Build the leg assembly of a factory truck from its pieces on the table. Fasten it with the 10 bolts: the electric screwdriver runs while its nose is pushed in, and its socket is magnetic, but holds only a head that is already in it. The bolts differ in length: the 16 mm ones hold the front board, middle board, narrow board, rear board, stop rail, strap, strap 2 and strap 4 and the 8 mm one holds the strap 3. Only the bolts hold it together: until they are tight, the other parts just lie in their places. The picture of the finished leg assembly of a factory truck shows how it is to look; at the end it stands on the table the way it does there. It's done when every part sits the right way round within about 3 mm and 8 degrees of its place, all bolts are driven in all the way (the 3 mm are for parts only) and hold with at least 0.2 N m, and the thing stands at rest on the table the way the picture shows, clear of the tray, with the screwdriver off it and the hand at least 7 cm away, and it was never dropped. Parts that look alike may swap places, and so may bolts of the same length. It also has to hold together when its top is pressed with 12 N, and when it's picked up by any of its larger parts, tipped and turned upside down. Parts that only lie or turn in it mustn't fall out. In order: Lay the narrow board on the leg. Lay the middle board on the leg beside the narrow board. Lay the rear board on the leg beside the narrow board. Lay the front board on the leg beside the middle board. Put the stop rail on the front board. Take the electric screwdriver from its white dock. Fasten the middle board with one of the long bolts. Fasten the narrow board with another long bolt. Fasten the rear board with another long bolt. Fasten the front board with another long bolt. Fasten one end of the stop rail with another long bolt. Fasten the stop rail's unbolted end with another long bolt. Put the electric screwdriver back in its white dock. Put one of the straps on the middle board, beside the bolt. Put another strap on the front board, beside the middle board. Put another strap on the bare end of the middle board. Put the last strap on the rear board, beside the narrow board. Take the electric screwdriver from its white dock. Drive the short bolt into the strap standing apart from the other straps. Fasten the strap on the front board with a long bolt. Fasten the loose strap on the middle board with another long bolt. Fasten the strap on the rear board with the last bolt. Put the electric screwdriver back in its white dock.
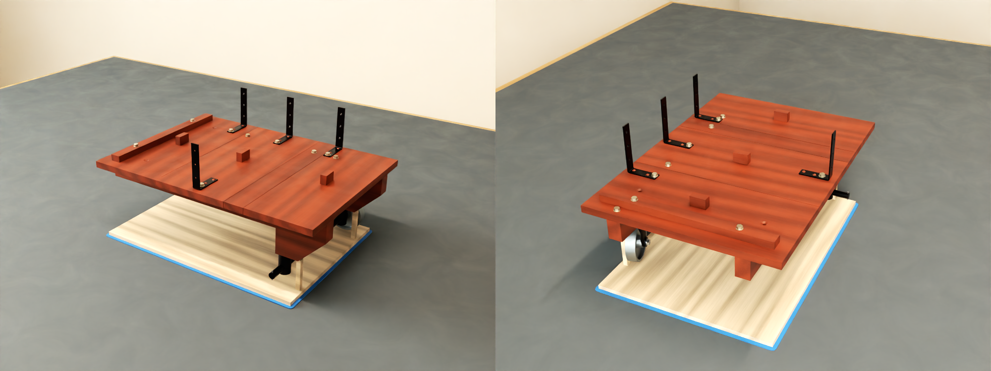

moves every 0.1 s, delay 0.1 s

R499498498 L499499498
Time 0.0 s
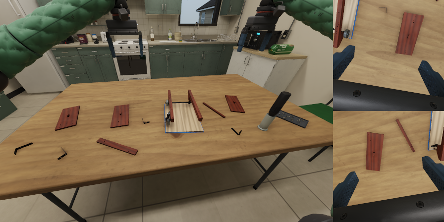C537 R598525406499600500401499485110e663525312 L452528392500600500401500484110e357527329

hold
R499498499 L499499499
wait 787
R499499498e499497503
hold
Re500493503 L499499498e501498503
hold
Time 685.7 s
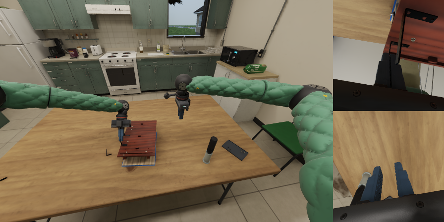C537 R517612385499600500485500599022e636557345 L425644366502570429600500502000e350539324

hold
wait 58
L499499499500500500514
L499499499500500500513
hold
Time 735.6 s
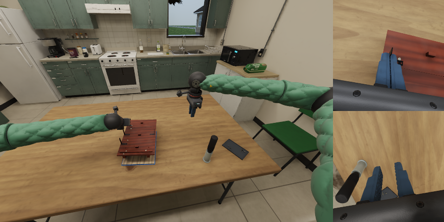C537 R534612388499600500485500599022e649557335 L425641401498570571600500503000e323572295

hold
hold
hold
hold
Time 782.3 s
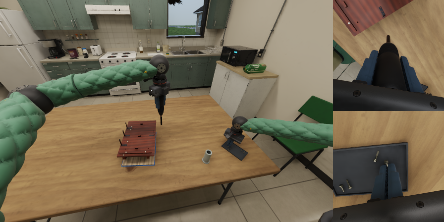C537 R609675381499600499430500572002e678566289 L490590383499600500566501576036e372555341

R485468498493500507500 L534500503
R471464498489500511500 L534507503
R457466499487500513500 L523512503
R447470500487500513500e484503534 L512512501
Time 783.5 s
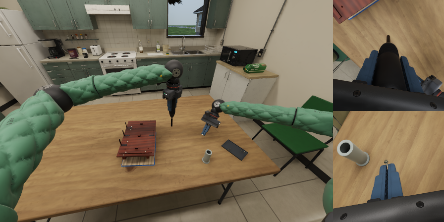C537 R551649383451573453431500572002e660573318 L504595385499600500566501575036e384557346

R442488501487500514500e467521534
R442487502487500514500
R442487502487501513500
R442488502487501513500e462527530
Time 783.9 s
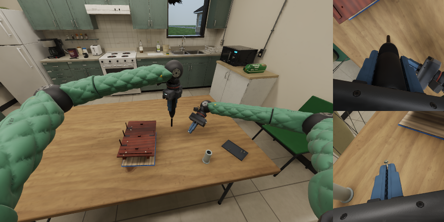C537 R528645384439552441431501572002e648582330 L504596384499600500566501575036e385557345

R444487502487500514500
R450489501488500512500
R460491501491501510500e469522518
R472493500494501507500 L500497498
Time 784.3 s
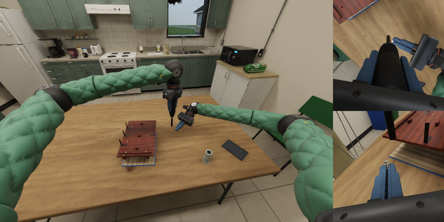C537 R507640385431530434431501572002e635591339 L504595384499600500566501575036e385557345

R485494500497501504500
R493497498
hold
hold
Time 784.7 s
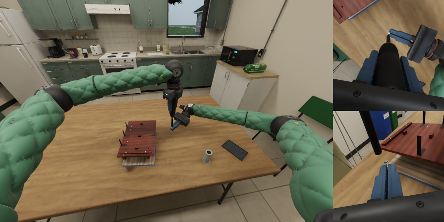C537 R503639385430526434431500573002e633592340 L504595384499600500566501575036e385557345

hold
hold
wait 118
L498500500
L496504502
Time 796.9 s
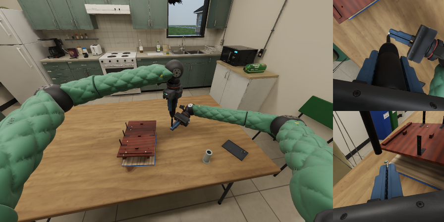C537 R503639385430526433431500573002e633592340 L504596385499600500566501575036e385557345

L495507502
L497507500
R499498499 L498505499
L499501500
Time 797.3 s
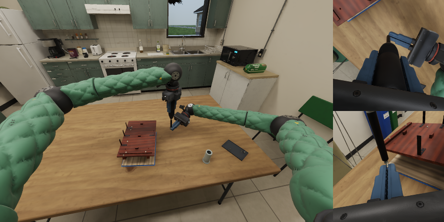C537 R503639385430526433431500573002e633592340 L503600385499600500566501575036e384559345

L499499499
hold
L499498497
L500498497
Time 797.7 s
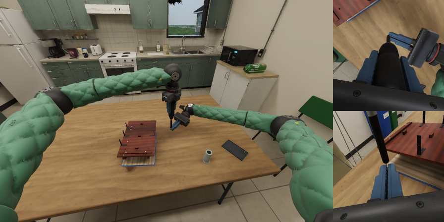C537 R503639385430526434431500573002e633592340 L503600385499600500566501575036e384559345

L500498498
L500499500
R500497499499500500500 L500499500500512500500
L499499499500535500500
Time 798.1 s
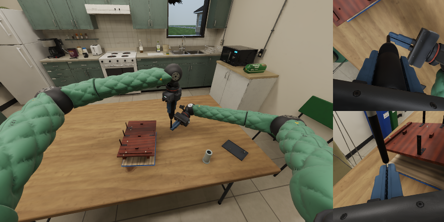C537 R503639385430526433431500573002e633592340 L503600386499600500570501572036e385559345

L499499499500552499500
L499499499500557499500
L500499498500558500500
R499497499 L500499498501559500500
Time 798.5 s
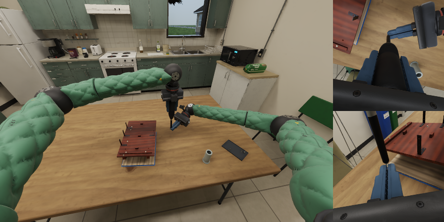C537 R503639385430526433431501573001e633592340 L503600386499600500600501502036e384559345

L500499498500558500500
L500499499500559500500
L500499498500558500500
L500499498500559499500
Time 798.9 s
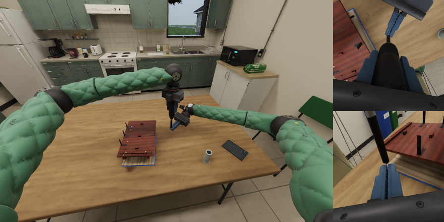C537 R503639385430526433431501573002e633592340 L503600385499600501568501427036e385558345

L499499498500539499500
L499498499500506499500
L499498499500487500500
L500498499500489500500
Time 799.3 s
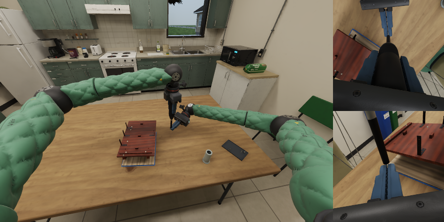C537 R503639385430525433431501572001e633592340 L503600385500600500549500413036e384558345

L500499499
hold
hold
hold
hold
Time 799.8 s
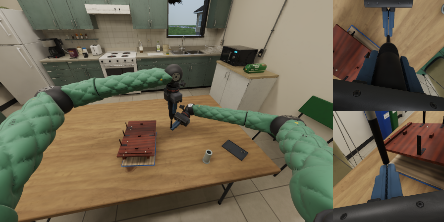C537 R503639385430525433431501573001e633592340 L503600385500600500552501414036e385558345

hold
hold
hold
hold
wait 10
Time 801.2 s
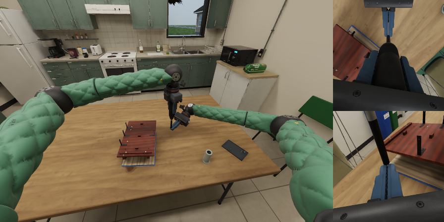C537 R503639385430525433431501573001e633592340 L503601385500600500552501414036e385558345

hold
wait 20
R499499498500500500515
hold
hold
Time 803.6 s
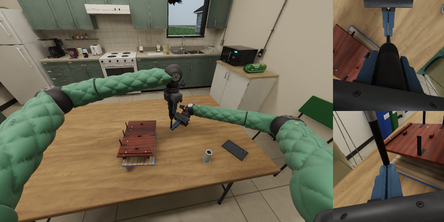C537 R503639385430525433431501573001e633592340 L503601385500600500552500414036e385559345

R499499499
hold
hold
R502498501
R506499505
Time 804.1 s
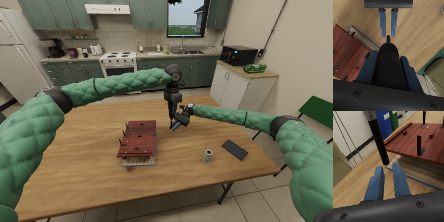C537 R503639385430525433431501572016e633593340 L504601385500600501552501414036e384558345

R510499509500500498500 L499494498500499500500
R512500511498502494500 L499488498500498500500
R516500511494504488504 L497483498501493500500
R520501510491506481500 L495482498501486500500
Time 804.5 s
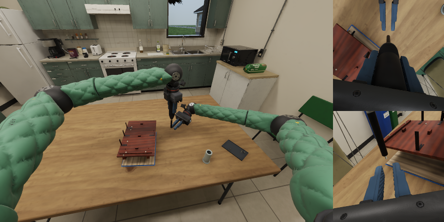C537 R508640389430527434433506574016e634590340 L503598385500600500553501415036e384557345

R525501509489508476500e503478504 L489482498500478500500
R528502507488510474500 L483484497500473500500
R530502505488512473500 L478486496500470500500
R530502501489513473500 L476490496500470500500
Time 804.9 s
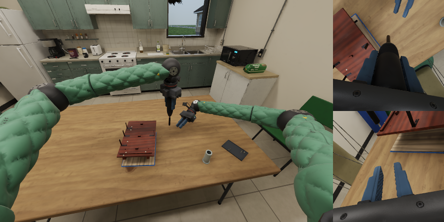C537 R519642393433540437450540577020e639580339 L498593385499600501578501438036e379554343

R531501499489513474500 L475492497500470500500
R531502497489514475500e510479496 L474495497500469500500
R531503496489516474500 L474496496500468500500
R532502495490517474500 L473497496500468500500
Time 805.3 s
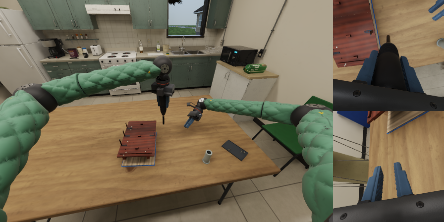C537 R532643393438553442486565575020e646570334 L488591384499600500598501478036e370554339

R531501493490518475504 L473497496500468500500
R531501493491519476500 L474499496500469500500e483500490
R531502493491520476500 L475501497500469501500
R530501492492520477500 L476502497500470501500
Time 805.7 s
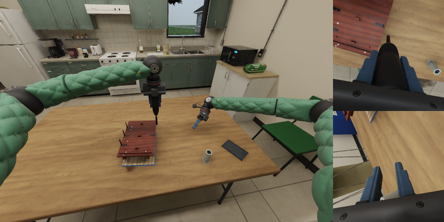C537 R545646391445566449530572562024e654562328 L478593383499600500597500524036e361555334

R531504491492521477500 L477508496500470500500
R531501492492522478500 L479509497500469500500
R530501492493523479500 L485513498500473500500
R531502491494524479503 L492517499500478500500
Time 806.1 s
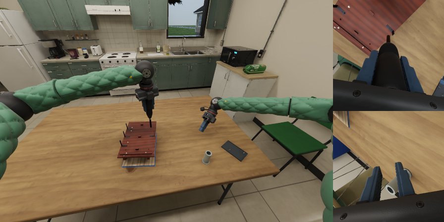C537 R558648388453577456567563538024e661557320 L469597383499600500578501563036e355558329

R531502490495524479500 L500518498500486500500
R531502490495525480500 L504520498500493500500
R530502490496526481500 L505521498
R530503491496526482497 L505521499
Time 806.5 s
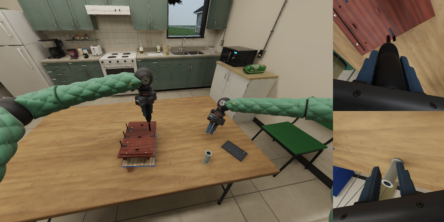C537 R571649384462586465591542505027e667554311 L469606383499600499566501575036e355563330

R530502491497527482500 L504519499
R531504490498528483500 L503516499
R530504490499528484509 L502509499
R530505490500528485500
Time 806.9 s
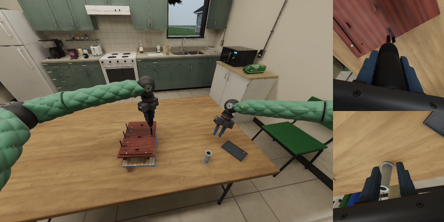C537 R584651381472593475593519467027e673553301 L471615383499600499566501575036e356567330

R530506490501529485500 L500499499
R529507490501529486500e508509483
R529509491502530487500 Le504499504
R527511492503529488500e506508486
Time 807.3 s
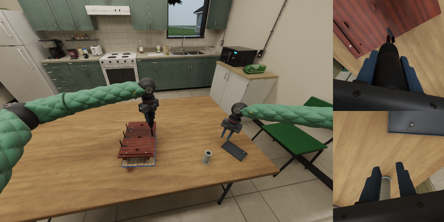C537 R596653377484597485573501431026e678555290 L471614383499600499566501575036e356566331

R525513493504529489500
R522518493504529490500
R516522493504527491500
R510520497505523492500
